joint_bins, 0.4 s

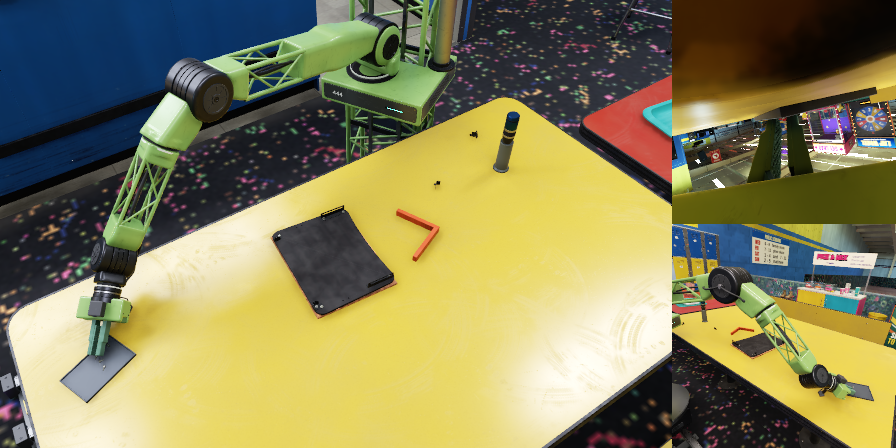R joints 12 72 64 113 33 46, 1258 -141 771, 83 33 -45, -37 93 0, 9. Torso joints 630. Base. Camera 1581 721 1971, -59 -34 -73, -48 88 -3

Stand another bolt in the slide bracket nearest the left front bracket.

128 128 129 132 127 126 1 128 128 128 128
